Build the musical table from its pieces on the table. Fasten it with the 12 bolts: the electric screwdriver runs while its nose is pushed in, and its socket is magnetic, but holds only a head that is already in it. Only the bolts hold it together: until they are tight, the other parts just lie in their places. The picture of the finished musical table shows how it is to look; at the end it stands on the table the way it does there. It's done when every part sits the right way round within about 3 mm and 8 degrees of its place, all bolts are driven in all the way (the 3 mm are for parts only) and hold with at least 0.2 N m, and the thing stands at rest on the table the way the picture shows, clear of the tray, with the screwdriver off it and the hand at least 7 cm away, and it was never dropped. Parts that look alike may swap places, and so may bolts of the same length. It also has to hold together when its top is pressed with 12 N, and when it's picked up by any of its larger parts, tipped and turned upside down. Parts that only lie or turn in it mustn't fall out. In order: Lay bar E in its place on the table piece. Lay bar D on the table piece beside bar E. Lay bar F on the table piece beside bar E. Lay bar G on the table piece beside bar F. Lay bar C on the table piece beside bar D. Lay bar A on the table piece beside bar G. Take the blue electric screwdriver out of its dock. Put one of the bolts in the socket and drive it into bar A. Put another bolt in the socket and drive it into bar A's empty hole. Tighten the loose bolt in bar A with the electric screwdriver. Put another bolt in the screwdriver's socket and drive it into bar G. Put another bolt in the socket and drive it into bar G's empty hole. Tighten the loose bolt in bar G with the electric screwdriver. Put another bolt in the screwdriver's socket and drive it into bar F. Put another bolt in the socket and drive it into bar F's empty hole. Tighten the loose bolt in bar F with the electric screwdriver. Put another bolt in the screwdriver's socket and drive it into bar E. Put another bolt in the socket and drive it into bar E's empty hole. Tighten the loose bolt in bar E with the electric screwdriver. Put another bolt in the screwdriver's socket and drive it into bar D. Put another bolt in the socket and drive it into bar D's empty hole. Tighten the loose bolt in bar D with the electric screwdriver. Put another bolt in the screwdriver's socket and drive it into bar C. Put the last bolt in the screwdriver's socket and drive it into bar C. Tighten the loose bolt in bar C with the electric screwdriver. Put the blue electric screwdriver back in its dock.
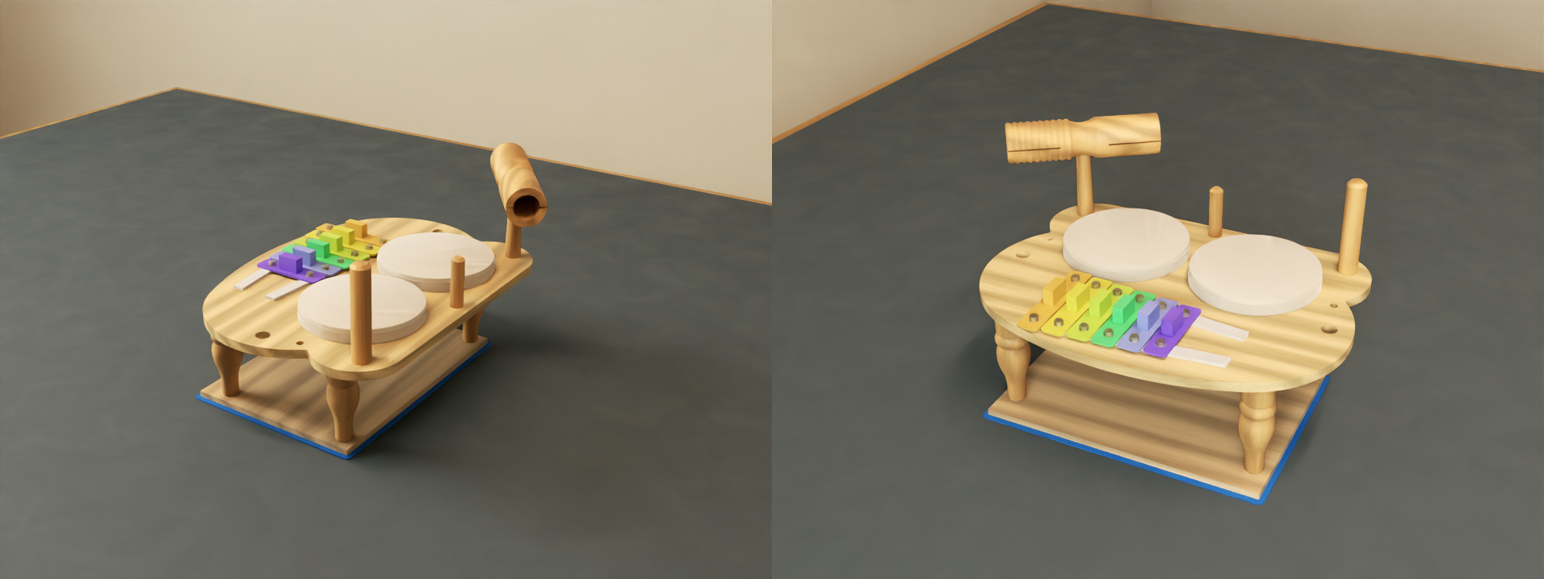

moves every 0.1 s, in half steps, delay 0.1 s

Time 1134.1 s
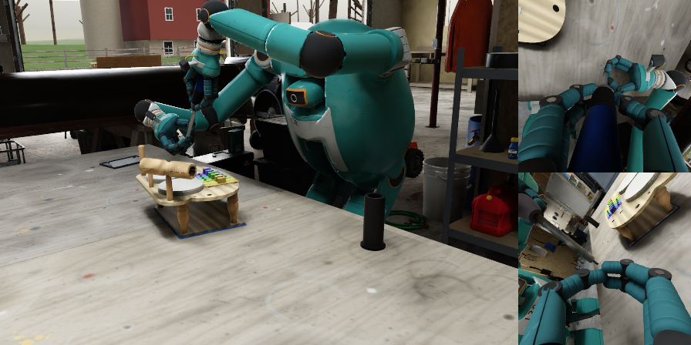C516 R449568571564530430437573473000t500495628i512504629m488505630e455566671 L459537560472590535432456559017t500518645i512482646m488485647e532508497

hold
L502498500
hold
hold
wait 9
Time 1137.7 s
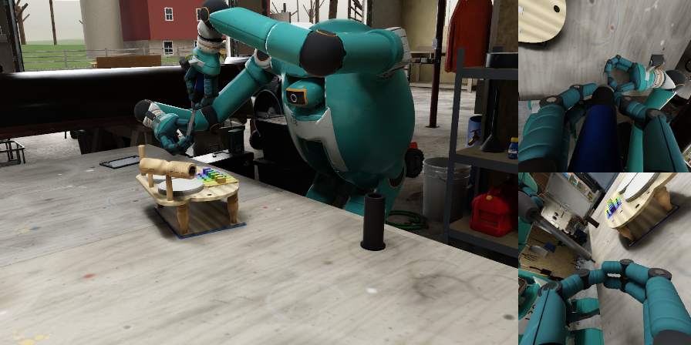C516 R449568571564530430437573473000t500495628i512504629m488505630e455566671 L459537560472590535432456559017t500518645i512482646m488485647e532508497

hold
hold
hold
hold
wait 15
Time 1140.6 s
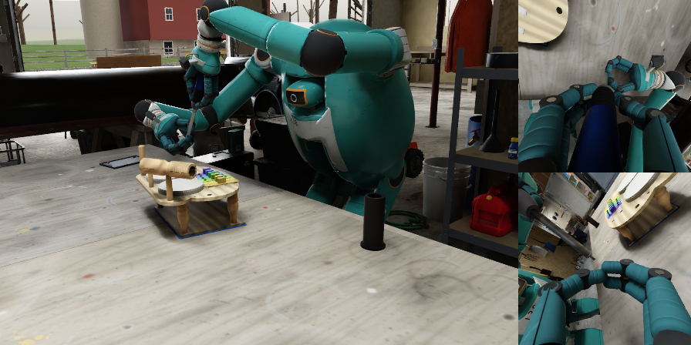C516 R449568571564530430437573473000t500495628i512504629m488505630e454566671 L460536556474591533429459557017t500518645i512482646m488485647e533507496

R488496513502500500500 L517498454496488489500
R476492525504500501500 L521500449495486487500
R459494539513502504500 L522500449493486487500
R447500551523504504500 L523500451493486487500
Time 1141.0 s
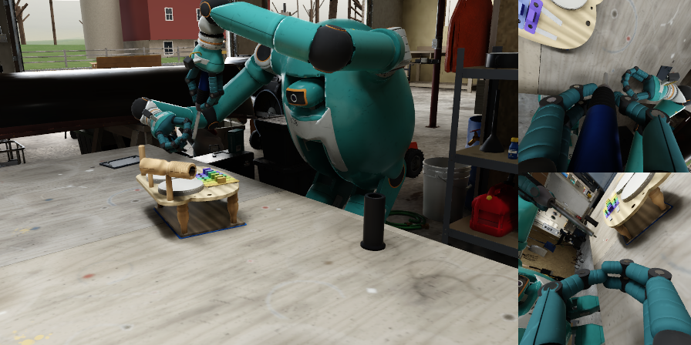C516 R442567578563536431436574479000t500495628i512504629m488505630e452563674 L465536545479594527420468550017t500518645i512482646m488485647e537505493

R439508561532508506500 L523500451493486487500
R435514564536510509500 L523500451493486487500
R437516563539510511500 L523498451493486487500
R438518565541512510500 L522500449493486487500
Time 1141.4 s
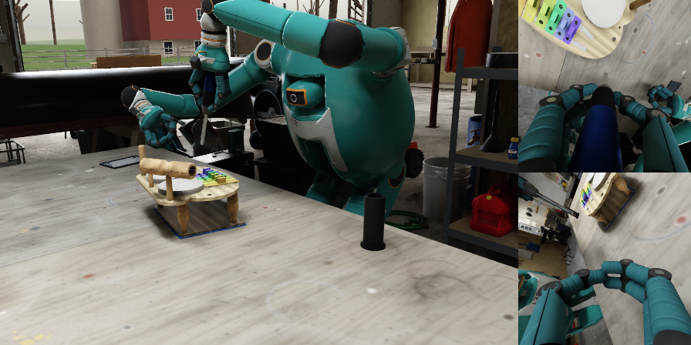C516 R428571592555558440430572505000t500495628i512504629m488505630e447552680 L470537534486597521412478542017t500518645i512482646m488485647e541503490

R435516564539514513500 L523500451494486489500
R431514565539516513500 L523502451494486489500
R429512565537516513500 L521502451491486487500
R430514567538516515500 L521502451492486489500
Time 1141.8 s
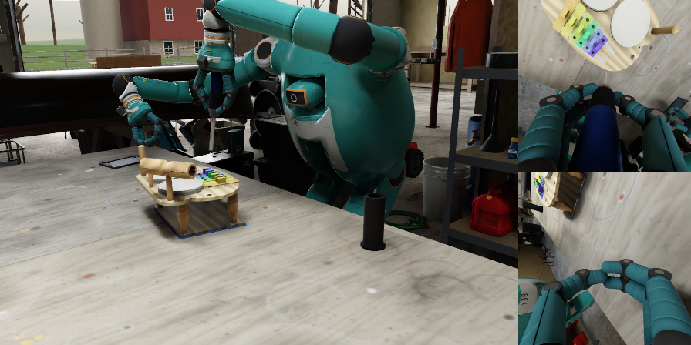C516 R415574605544575452427562530000t500495628i512504629m488505630e442540684 L474537524492599515407487535017t500518645i512482646m488485647e545501488

R432516567536518515500 L519502451492484489500
R434520566536520515500 L521504449492484489500
R436524566534520518500 L519502449492486489500
R437524563533520520500 L519500449490486490500e515480495
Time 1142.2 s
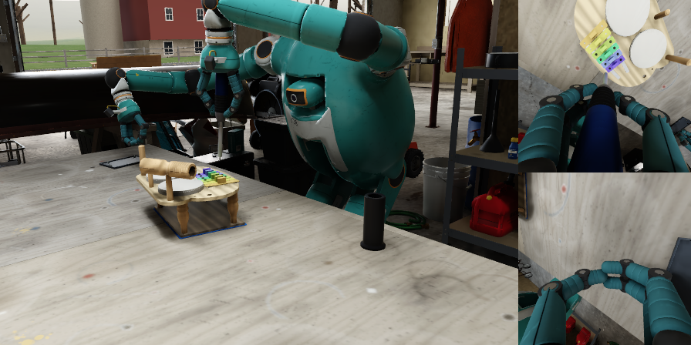C516 R400578620529591469427542554000t500495628i512504629m488505630e440533686 L479538513498600509403496524017t500518645i512482646m488485647e549500487

R436522566533520520500 L518504456490486492500e516474497
R434520568533522520500 L515510462492488491500
R432520567531522522500e497490496 L508516476495492495500
R437528561529520521500 L502524491497496496500
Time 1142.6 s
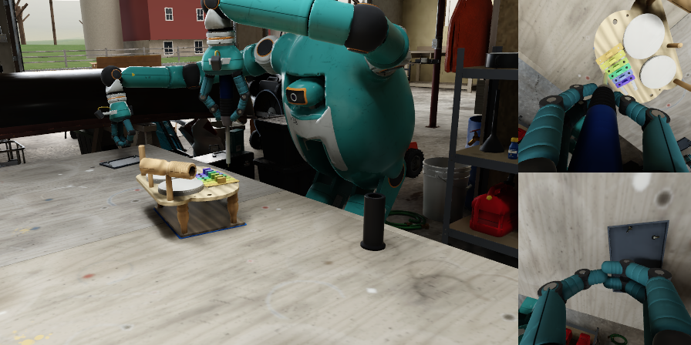C516 R385583636511599488433516573000t500495628i512504629m488505630e439529685 L482541505504600503401503516017t500518645i512482646m488485647e551497486

R448526547522516518500 L500516498498498498500
R462522534515512515500 L500508500
R483520518508508509500 L500506500
R495514505 L500502500
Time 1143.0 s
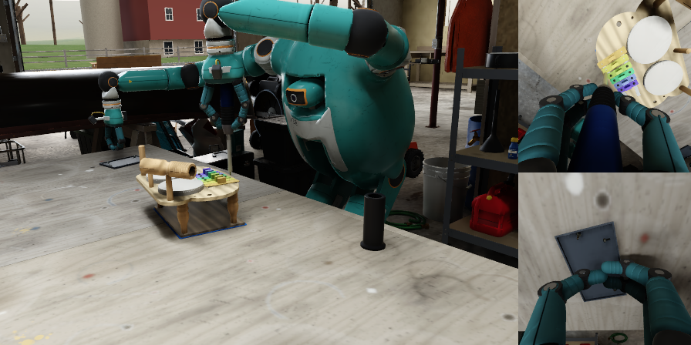C516 R376588644500600500440500580000t500495628i512504629m488505630e439529684 L482544504504600502401504515017t500518645i512482646m488485647e551499486

hold
hold
hold
hold
hold
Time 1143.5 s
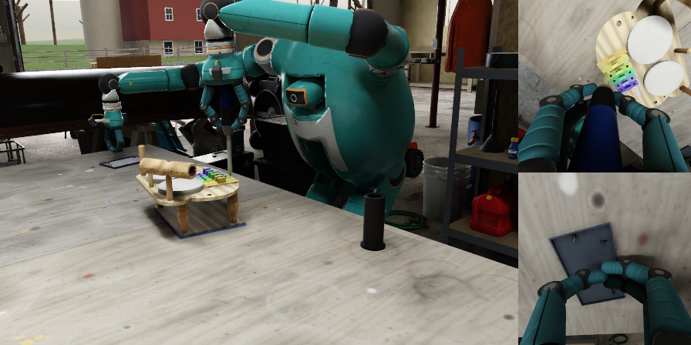C516 R376589644500600500440500580000t500495628i512504629m488505630e439530684 L482544504504600502401504515017t500518645i512482646m488485647e551499486

hold
hold
hold
hold
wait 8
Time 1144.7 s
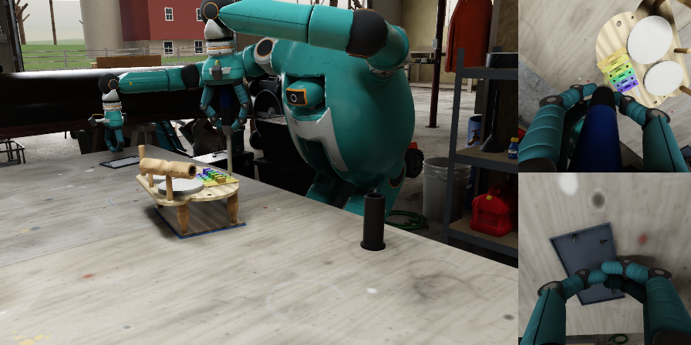C516 R376589644500600500440500580000t500495628i512504629m488505630e439530684 L482544504504600502401504515017t500518645i512482646m488485647e551499486

hold
hold
hold
hold
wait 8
